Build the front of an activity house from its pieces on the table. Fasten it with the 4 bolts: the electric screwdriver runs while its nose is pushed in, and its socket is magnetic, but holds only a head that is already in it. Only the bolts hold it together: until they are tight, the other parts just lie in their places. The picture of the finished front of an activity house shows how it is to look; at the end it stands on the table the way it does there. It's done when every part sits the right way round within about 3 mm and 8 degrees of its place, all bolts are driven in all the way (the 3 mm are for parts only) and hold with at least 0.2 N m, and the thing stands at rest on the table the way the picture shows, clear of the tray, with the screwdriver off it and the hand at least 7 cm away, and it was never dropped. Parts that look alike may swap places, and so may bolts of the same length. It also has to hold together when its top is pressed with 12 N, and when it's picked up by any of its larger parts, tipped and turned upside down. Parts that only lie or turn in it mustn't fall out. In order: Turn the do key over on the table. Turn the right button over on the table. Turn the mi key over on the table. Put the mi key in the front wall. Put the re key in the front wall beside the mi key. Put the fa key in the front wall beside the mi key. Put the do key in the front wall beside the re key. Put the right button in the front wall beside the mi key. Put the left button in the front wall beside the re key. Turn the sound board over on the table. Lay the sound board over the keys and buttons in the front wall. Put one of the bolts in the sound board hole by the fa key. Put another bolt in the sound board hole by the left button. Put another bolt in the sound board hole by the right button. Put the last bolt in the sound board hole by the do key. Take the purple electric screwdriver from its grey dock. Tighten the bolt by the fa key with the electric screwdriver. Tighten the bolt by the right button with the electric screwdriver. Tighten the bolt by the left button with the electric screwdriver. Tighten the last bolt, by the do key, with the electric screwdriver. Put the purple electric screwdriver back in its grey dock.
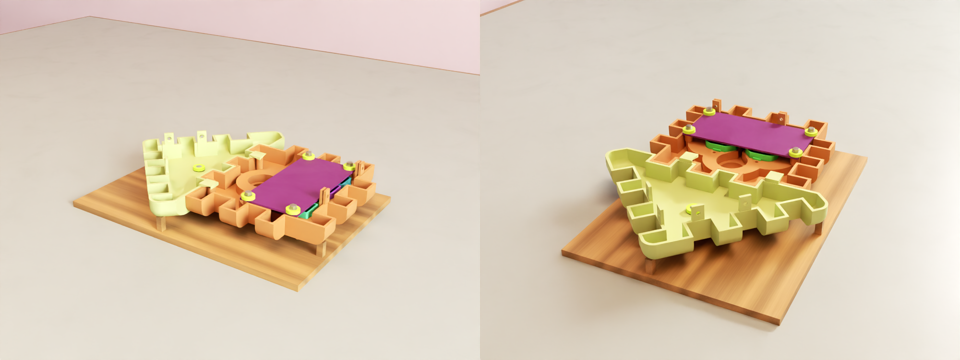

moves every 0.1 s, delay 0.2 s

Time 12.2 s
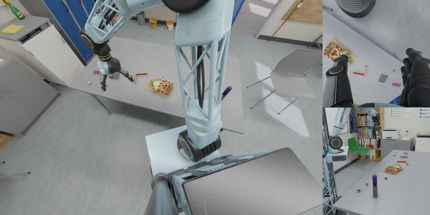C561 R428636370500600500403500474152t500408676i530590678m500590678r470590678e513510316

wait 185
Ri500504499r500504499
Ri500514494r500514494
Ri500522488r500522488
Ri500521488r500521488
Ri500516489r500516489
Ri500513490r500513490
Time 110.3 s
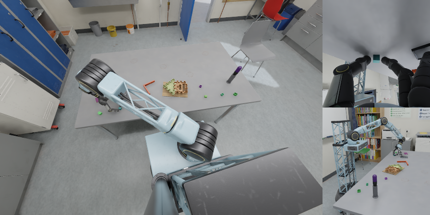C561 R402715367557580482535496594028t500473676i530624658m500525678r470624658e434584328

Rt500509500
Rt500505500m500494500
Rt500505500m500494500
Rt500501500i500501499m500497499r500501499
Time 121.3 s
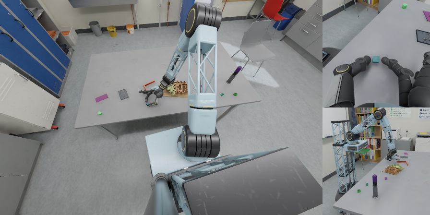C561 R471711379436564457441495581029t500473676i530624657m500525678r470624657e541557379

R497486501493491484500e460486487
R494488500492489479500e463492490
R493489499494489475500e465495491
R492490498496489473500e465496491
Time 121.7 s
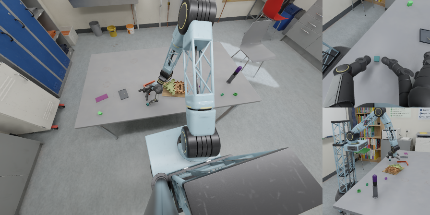C561 R472704380453570446434513574029t500473676i530624657m500525678r470624657e527551374

R491490496500489473500e465497490
R491492496504489472500e465497489
R491494495508489472500e463497487
R491497495513490471500e460497484
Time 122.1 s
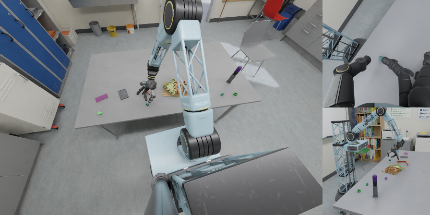C561 R469700378491579439435542563029t500473676i530624657m500525678r470624657e513549370

R491500494518490472500e458496480
R491502492523489474500e456496477
R491504491527490478500e459494475
R492506491530490483500e463494473
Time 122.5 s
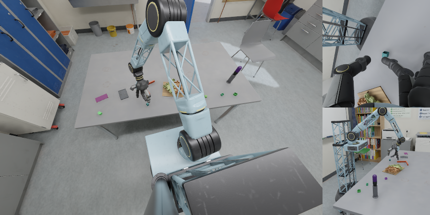C561 R467700377533584458447554565029t500473676i530624657m500525678r470624657e496547362

R494507492530490489500e468494474
R494508492529490495500e473495476
R495509492528491498500e474496477
R496509492526491501500
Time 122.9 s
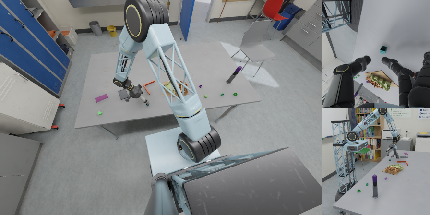C561 R465702375555584500448535578029t500473676i530624657m500525678r470624657e483545352

R496509493524491504500e466497466
R497507493518493504500
R499505496511495504500e477499474
R499503498506497502500
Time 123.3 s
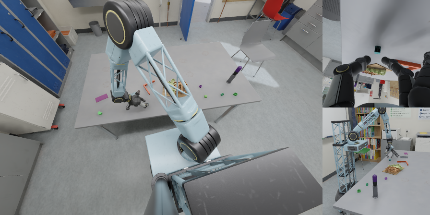C561 R463706373551578536438504579029t500473676i530624657m500525678r470624657e470544341

hold
hold
R501500500
hold
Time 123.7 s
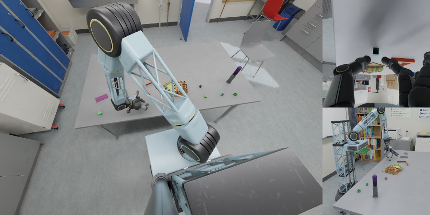C561 R463707372548576543436497577029t500473676i530624657m500525678r470624657e466544336

hold
hold
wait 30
R500503501
R501508502500501501500
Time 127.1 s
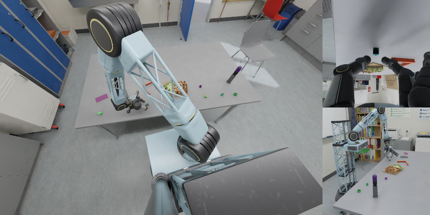C561 R463707372548576543436497577029t500473676i530624657m500525678r470624657e466544336

R503512503500502501500
R505514504
R505512504500501500500
R505508503
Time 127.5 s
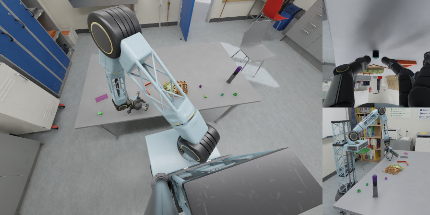C561 R464711373548577542437496578029t500473676i530624657m500525678r470624657e464548338

R503504501
hold
R500500500
Rt500502500m500497500
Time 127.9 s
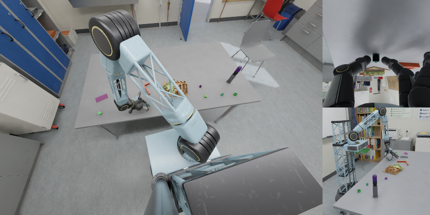C561 R465714374548577542438496578029t500473676i530624657m500525678r470624657e464550339

Rt500505500m500494500
Rt500509500
Rt500505500m500494500
Rt500505500m500494500
Rt500501500m500497499
Rt500503499i500496503m500496498r500498502
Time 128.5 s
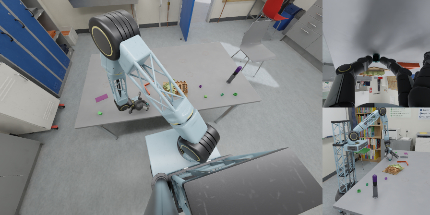C561 R465714374548577542438496578018t500479676i530624657m500520679r470624657e464550339

Ri500495505r500496503
Rt500504498i500494505m500495498r500495504
Rt500504499i500494505r500496503
Rr500494505
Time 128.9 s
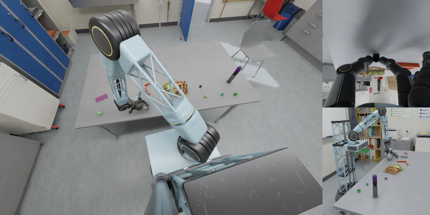C561 R465714374548577542438496578016t500479676i530621660m500519678r470621660e464550339

Ri500496503r500494505
Ri500496503
Rr500498501
Rr500500499
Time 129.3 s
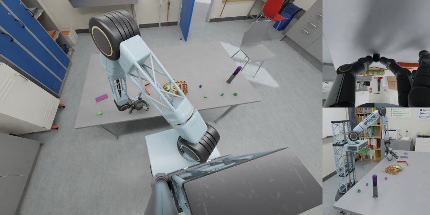C561 R465714374548577542438496578016t500479676i530615664m500519678r470615665e464550339

Rr500500499
Rr500499500
hold
hold
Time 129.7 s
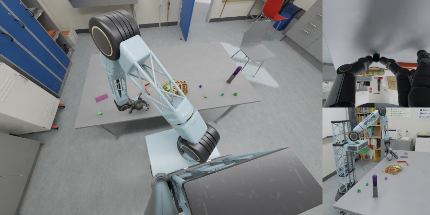C561 R465714374548577542438496578016t500479676i530613666m500519678r470613666e464550339

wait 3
R500499500
R500497501
R499495502499500501500
R497494506497500504500
R495495511494500508500
R493496517490500513500
